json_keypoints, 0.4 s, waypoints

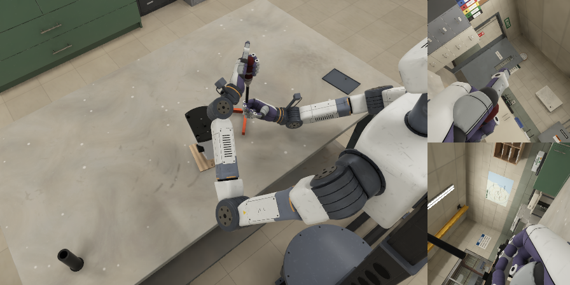R 559 80 189, -11 92 38, 99 9 7, 0, tips 18 40 106, 19 53 107, 6 44 68, -10 42 60, -22 40 55. L 535 22 421, -34 -93 16, -94 33 -11, 0, tips 68 -94 79, 22 -40 78, 5 -38 75, -11 -36 71, -29 -46 74. Base. Camera -69 624 1165, 49 -31 -81, -59 -80 -6
{"right": {"points": [571.9, -30.3, 142.7, 548.8, 78.8, 188.1, 568.7, 80.6, 189.6], "thumb": [18.1, 40.3, 105.7], "index": [19.0, 53.0, 107.1], "middle": [6.4, 44.2, 67.9], "ring": [-10.1, 41.6, 60.0], "little": [-21.8, 39.9, 54.9]}, "left": {"points": [575.9, 133.4, 402.0, 525.2, 25.7, 420.1, 543.9, 19.1, 422.2], "thumb": [67.5, -94.2, 78.7], "index": [21.7, -40.1, 78.3], "middle": [5.2, -38.0, 74.9], "ring": [-11.1, -35.8, 71.2], "little": [-28.8, -45.6, 74.4]}, "base": [0.0, 0.0, 0.000]}

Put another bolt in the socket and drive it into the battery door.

{"right": {"points": [572.9, -28.4, 145.1, 550.6, 81.2, 189.9, 570.8, 82.7, 191.6], "thumb": [18.5, 41.8, 104.5], "index": [19.3, 51.7, 106.3], "middle": [6.4, 44.4, 67.3], "ring": [-10.3, 41.4, 59.2], "little": [-21.5, 39.8, 55.0]}, "left": {"points": [575.5, 133.1, 403.1, 524.8, 25.3, 420.6, 543.5, 18.7, 422.7], "thumb": [64.0, -95.9, 79.6], "index": [21.7, -39.7, 74.6], "middle": [5.2, -38.7, 69.4], "ring": [-11.2, -36.5, 67.0], "little": [-28.9, -46.0, 73.2]}, "base": [0.0, -0.1, 0.000]}
